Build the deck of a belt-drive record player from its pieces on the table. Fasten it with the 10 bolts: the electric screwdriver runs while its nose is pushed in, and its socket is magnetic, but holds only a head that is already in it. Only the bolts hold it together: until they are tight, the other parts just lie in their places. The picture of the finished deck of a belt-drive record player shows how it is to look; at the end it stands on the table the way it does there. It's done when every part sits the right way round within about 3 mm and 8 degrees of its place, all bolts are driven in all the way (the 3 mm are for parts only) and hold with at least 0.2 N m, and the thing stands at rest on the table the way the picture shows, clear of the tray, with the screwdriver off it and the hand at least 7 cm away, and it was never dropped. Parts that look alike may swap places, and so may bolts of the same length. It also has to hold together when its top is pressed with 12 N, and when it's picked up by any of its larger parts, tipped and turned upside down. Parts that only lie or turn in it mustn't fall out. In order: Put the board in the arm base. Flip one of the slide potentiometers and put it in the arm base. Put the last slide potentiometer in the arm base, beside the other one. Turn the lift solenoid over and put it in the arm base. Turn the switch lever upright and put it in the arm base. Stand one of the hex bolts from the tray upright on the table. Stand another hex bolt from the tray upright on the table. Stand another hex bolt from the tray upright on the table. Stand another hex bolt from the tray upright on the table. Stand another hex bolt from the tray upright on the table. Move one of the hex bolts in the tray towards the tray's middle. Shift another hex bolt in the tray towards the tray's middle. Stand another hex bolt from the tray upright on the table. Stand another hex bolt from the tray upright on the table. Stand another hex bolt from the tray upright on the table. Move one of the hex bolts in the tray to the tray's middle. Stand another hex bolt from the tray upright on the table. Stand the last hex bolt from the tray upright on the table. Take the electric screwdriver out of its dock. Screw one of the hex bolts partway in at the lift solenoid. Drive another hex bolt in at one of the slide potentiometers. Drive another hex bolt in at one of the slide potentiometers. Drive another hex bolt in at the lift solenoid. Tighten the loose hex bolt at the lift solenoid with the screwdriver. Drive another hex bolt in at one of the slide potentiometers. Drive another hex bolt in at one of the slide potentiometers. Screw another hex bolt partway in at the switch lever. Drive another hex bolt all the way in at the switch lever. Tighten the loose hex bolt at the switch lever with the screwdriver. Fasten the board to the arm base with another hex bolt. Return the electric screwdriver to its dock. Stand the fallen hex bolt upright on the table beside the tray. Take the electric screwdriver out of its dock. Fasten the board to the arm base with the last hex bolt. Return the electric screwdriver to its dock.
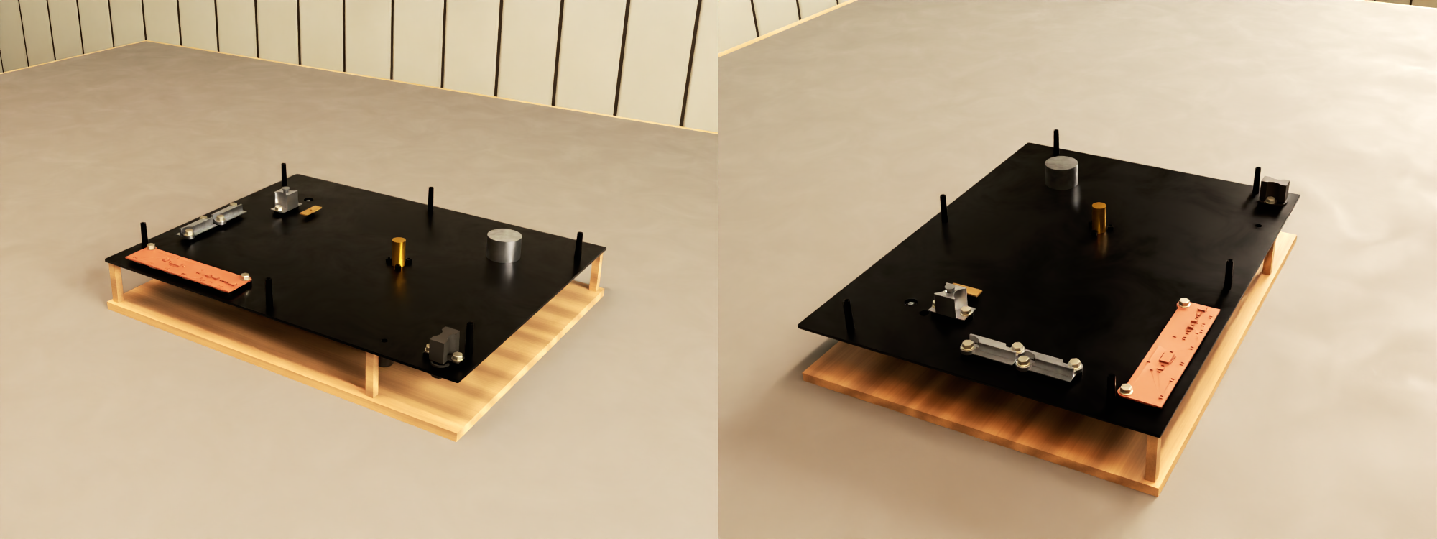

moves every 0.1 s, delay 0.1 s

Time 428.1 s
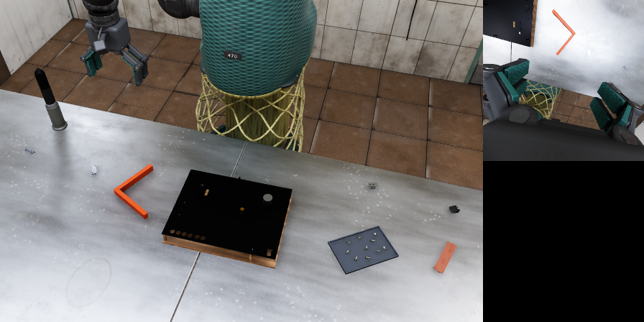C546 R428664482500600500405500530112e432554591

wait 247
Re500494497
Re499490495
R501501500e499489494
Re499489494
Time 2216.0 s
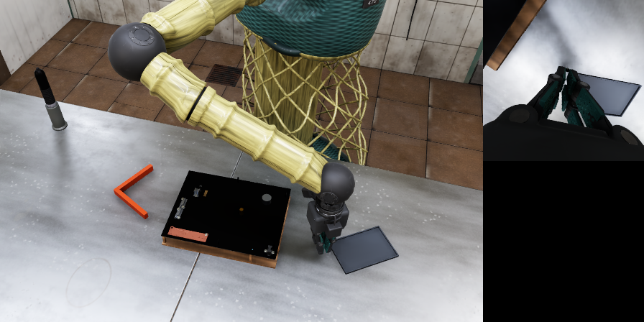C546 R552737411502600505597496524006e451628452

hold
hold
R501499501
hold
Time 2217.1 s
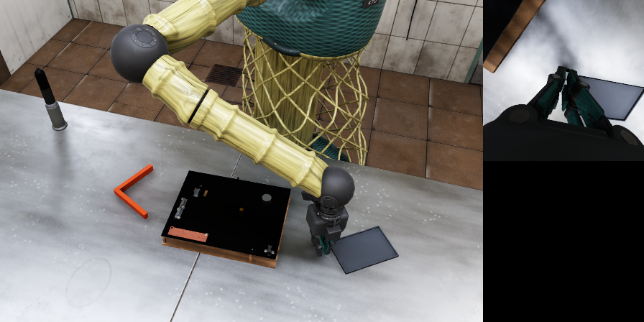C546 R551739411502600506597497524006e452628451

R501503500
R501502501
R500501501
R500501500
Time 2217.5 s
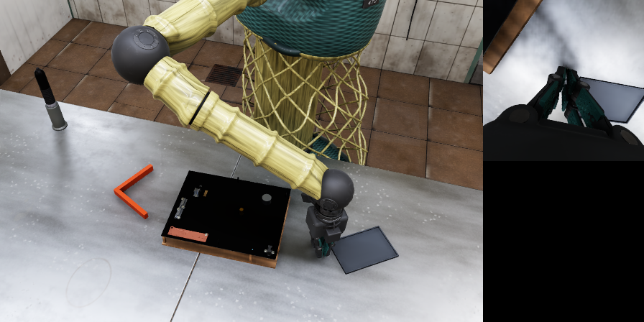C546 R551741411502600506597497524006e453628450

R500501500
R501499501
hold
hold
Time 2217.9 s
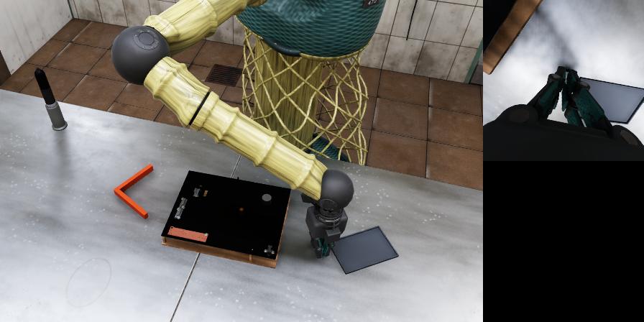C546 R551741411502600506597497524006e453628450

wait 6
R500500500
hold
hold
R500500500
hold
hold
R501501501
hold
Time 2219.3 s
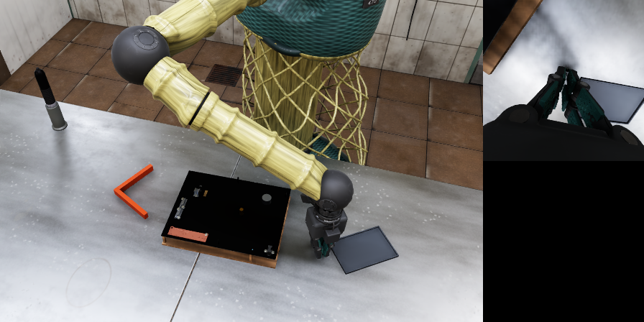C546 R551741411502600506597497524006e453628450

R500499500
hold
hold
hold
hold
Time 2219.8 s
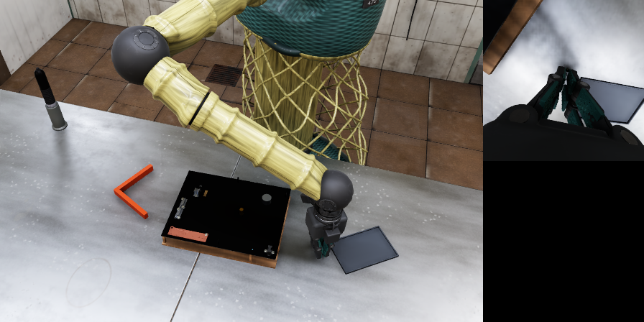C546 R551741410502600506597497524006e453628450

hold
hold
hold
hold
hold
hold
hold
R501499501
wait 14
R500500500500500500507
hold
hold
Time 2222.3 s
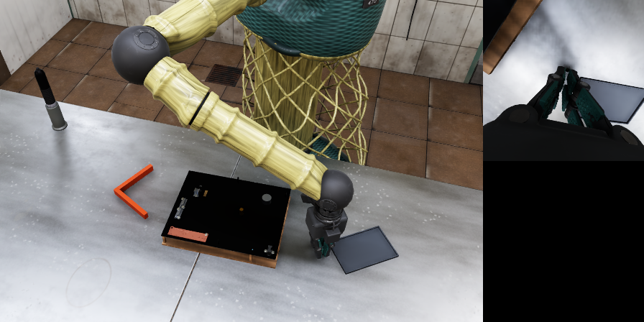C546 R551741410502600506597497524014e453628450

hold
R501499501
R501498501
R500496501
